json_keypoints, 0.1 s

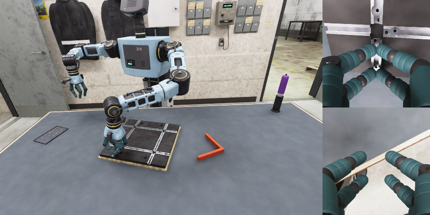R 353 -309 141, 0 0 -100, 1 -100 0, 22, tips 19 -20 131, 19 19 131, -19 20 131, -19 -19 131. L 554 180 38, 2 -13 -99, -25 96 -13, 0, tips 18 7 129, 19 -7 128, -19 -7 129, -19 7 128. Base. Camera 949 681 548, -75 -47 -46, -51 86 -5
{"right": {"points": [353.5, -308.9, 260.6, 353.0, -287.5, 140.6, 353.4, -330.0, 140.6], "thumb": [18.6, -19.6, 130.9], "index": [18.6, 19.0, 131.2], "middle": [-18.6, 19.6, 131.1], "ring": [-18.6, -19.4, 131.1]}, "left": {"points": [551.8, 195.6, 157.2, 551.9, 189.3, 36.9, 557.0, 170.1, 39.6], "thumb": [18.4, 7.1, 128.7], "index": [18.6, -6.8, 128.3], "middle": [-18.6, -6.9, 128.5], "ring": [-18.6, 7.0, 128.3]}, "base": [0.0, 0.0, 0.000]}

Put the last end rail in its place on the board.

{"right": {"points": [353.6, -308.8, 260.6, 353.0, -287.4, 140.6, 353.4, -330.2, 140.6], "thumb": [18.6, -19.5, 131.7], "index": [18.6, 19.0, 131.3], "middle": [-18.6, 19.3, 131.5], "ring": [-18.6, -19.5, 131.4]}, "left": {"points": [554.6, 184.8, 157.5, 552.0, 189.1, 37.2, 557.1, 169.7, 38.1], "thumb": [18.4, -1.8, 124.6], "index": [18.6, 7.2, 121.1], "middle": [-18.6, 8.1, 120.5], "ring": [-18.6, -8.0, 120.3]}, "base": [0.0, 0.1, 0.000]}
